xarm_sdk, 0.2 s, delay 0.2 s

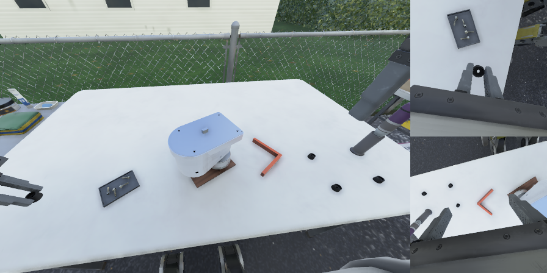R 257 -311 351, 0 0 -100, 0 100 0, 110. L 298 387 136, 2 -49 -87, -100 -4 0, 21. Base. Head -7 45. Camera 121 -10 463, 70 -8 -71, -12 -99 0
right.set_servo_cartesian([257.0, -311.1, 351.1, 179.9, 0.1, -179.9])
right.set_gripper_position(850)
left.set_servo_cartesian([298.4, 387.5, 135.8, -179.9, -29.5, -87.9])
left.set_gripper_position(164)
base.move(0.0, 0.0, 0.0)
head.move(-6.7, 45.1)

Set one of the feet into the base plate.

left.set_servo_cartesian([321.2, 307.2, 178.2, -180.0, -30.1, -75.8])
left.set_gripper_position(2)
base.move(-0.1, 0.0, 0.0)
